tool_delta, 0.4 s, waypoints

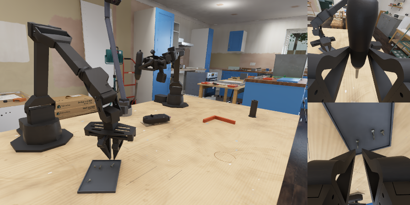R -119 300 515, 3 98 20, -98 -1 19, 12. L -66 35 831, -78 29 -56, -60 -9 79, 32. Camera 337, 1 23 97, 100 -4 0

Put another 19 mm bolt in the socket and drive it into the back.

R501499502501500502496 L500500500500500500490
